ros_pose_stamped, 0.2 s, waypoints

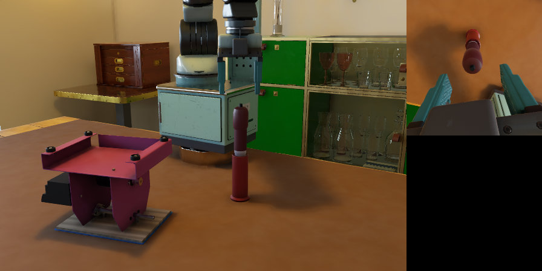R 242 258 274, 0 0 -100, 51 -86 0, 70. Camera 1062 734 417, -79 -56 -26, -57 82 -2
pose: {position: {x: 0.2418, y: 0.2576, z: 0.2744}, orientation: {x: 0.965, y: 0.264, z: 0.002, w: 0.001}}
gripper: {position: 0.0702}

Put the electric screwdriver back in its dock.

finished: true
